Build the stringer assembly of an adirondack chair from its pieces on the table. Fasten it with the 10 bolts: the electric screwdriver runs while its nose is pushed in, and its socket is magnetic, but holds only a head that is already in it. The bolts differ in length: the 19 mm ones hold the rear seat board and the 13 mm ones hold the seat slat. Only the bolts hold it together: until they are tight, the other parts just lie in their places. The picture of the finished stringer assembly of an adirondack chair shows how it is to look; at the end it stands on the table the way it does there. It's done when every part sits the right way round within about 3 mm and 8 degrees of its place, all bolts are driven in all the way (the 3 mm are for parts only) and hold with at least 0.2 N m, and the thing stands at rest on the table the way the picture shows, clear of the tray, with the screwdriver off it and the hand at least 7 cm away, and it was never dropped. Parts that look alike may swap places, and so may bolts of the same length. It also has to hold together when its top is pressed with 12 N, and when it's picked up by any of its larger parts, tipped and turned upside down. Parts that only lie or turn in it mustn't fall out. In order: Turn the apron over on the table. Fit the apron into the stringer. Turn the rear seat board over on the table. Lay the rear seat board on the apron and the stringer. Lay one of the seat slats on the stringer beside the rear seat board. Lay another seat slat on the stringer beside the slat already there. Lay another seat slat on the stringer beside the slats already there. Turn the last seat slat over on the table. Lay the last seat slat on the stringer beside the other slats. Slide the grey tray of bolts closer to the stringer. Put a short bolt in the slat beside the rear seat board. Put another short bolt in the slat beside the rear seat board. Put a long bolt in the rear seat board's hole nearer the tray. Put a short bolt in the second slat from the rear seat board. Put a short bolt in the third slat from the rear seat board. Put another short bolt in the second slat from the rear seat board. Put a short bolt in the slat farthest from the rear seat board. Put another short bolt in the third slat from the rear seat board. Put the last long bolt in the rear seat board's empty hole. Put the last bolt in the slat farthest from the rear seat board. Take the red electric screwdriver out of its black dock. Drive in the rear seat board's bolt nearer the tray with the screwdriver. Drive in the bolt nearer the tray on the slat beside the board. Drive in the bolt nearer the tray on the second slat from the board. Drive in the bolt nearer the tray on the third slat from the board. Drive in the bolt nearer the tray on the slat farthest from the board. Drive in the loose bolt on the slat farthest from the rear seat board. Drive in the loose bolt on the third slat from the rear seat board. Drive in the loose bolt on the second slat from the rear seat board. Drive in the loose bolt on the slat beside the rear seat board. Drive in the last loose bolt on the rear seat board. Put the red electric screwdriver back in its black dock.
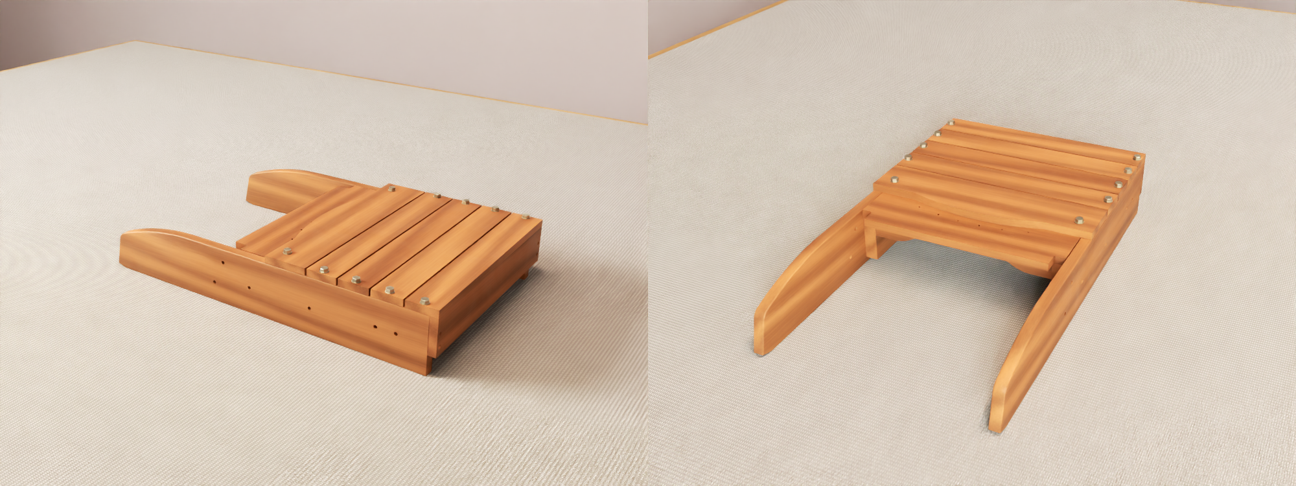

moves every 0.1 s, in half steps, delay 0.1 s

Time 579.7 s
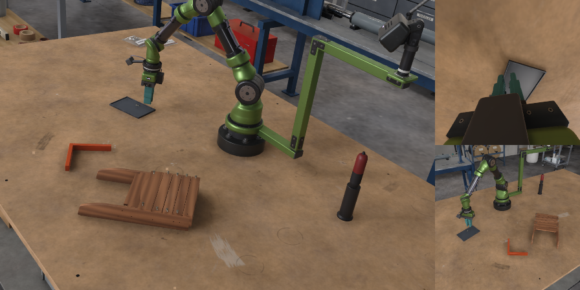C530 R455722700495600501489501401014e501611664

hold
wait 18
R494502501
R473506502
R455508501
R449508504500498500500
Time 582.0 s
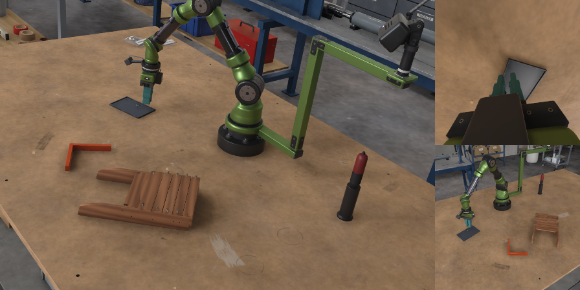C530 R451723700495600501489501401014e498613664

R454510507
R467518505
R479520503
R489514502
R496506501
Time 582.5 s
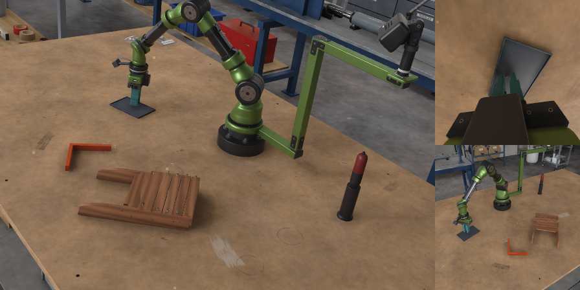C530 R442727701495600501490501401014e491619665

R500504500
R500504500
R500504502
R500504502
hold
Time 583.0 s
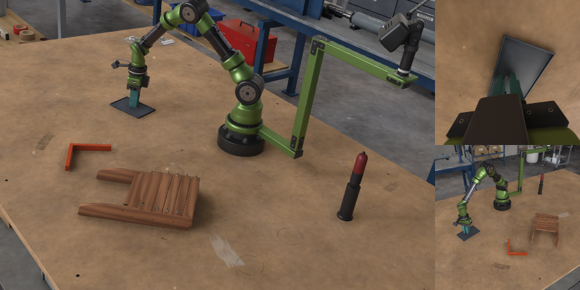C530 R442728702495600501490501401014e491619665

R500504500500500500486
hold
hold
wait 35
R498500498500498500500
R493484481500488500500
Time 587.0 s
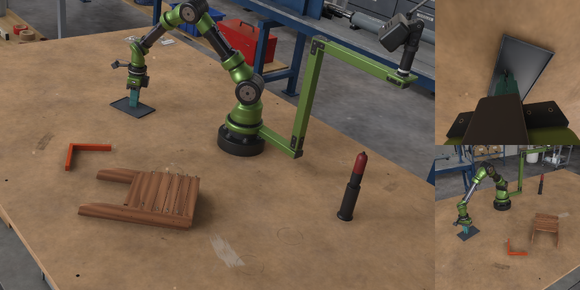C530 R442728701495600501490500401006e491619665

R484464459500476500500
R482448447500466500500
R481438442500462500500
R483436443500462500500
R485442443500462500500
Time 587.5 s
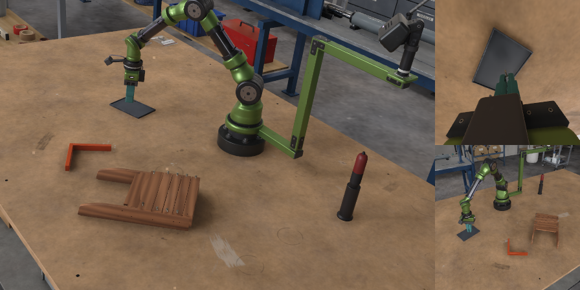C530 R438716689495600500517501401006e497613659

R491452444500462500500
R496460447500462500500
R502472450498462500500
R508482453498462500500
R513492457500462500500
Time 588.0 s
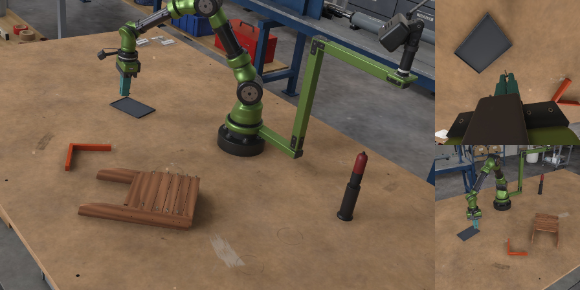C530 R437705674495600497554501416006e504608655

R515498460500462500500
R516500462498464500500
R516502464498462500500
R518500464498462500500
R518498464498462502500
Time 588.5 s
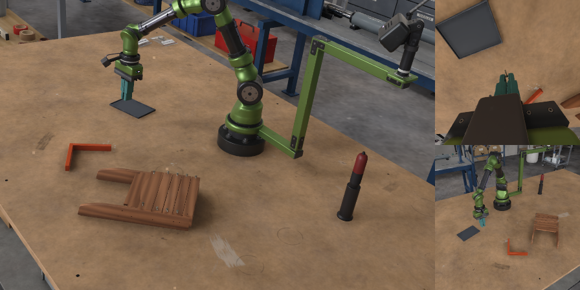C530 R440704664496600495578500437006e508606654

R520500465498462502500
R520500465500462500500
R518500464500462500500
R518498466498464500500
R518498466498464500500
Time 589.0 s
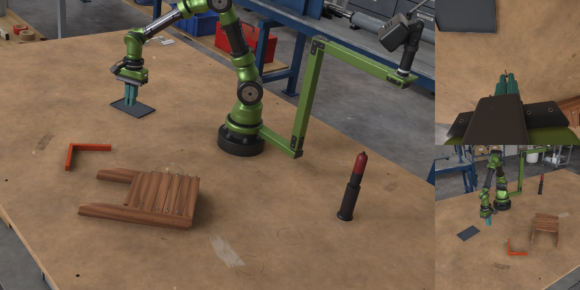C530 R446704654497600493596500472006e512604652

R519500469498462500500
R519500469498462500500
R521498469498462500500
R521500467500462500500
R519502469500462500500
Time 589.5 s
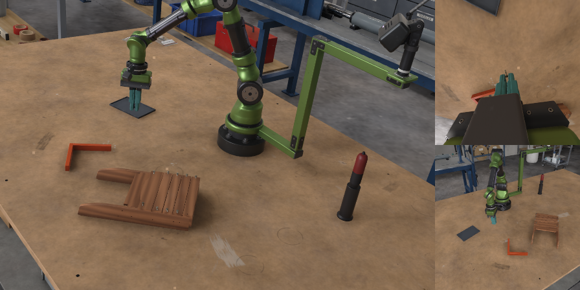C530 R451704645500600492600500508006e515602651

R519500469498462500500
R519498469498462500500
R517500468498462500500
R517500470498462498500
R517500472498462498500
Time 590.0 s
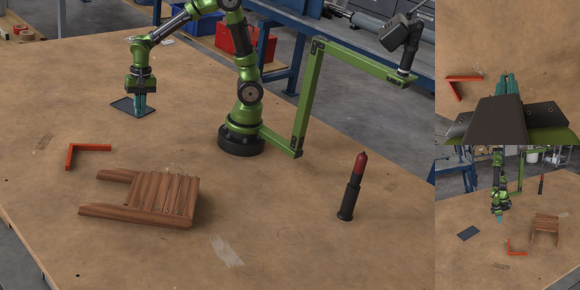C530 R456704636504600491590500543006e516602650

R516500474500462500500
R518502475500462500500
R518502475498462500500
R520500475498464500500
R520498475500464500500
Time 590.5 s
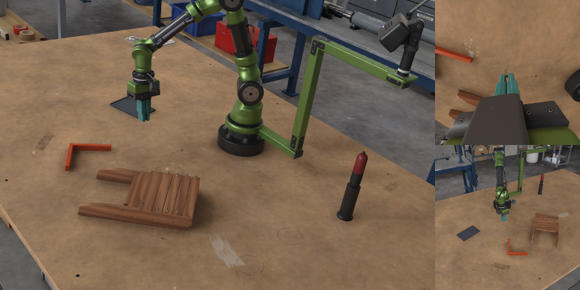C530 R460704630507599492572500569006e518601649

R518498475500462498500
R514498474498462498500
R514498476498462498500
R516498476500462498500
R514500476500462500500
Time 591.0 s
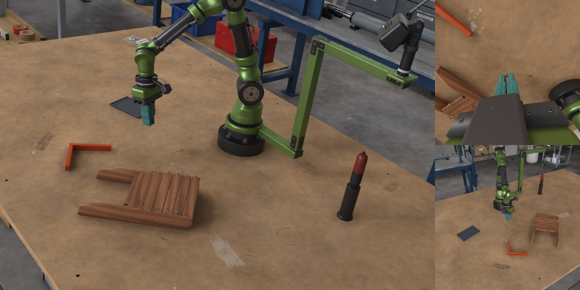C530 R466704622511599496540500592006e518601648

R514502476498462500500
R514500476500462498500
R514498476500462498500e496502501
R512498476500462500500
R510498477500464500500
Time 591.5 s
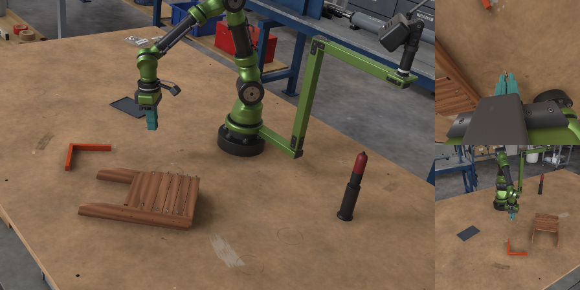C530 R469703616513599500504500600006e517602647

R510500475500462498500
R510502477498462498500
R510502477500462498500
R510500477500462500500
R510498475500462500500
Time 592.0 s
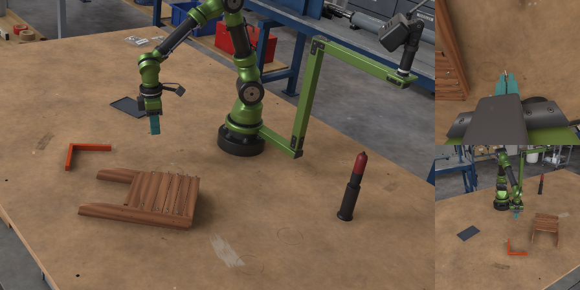C530 R472704610513599504472500596006e516602645

R510498475500462498500
R508500475500462498500
R508500477500462500500
R508500477500462500500
R506500475500464498500
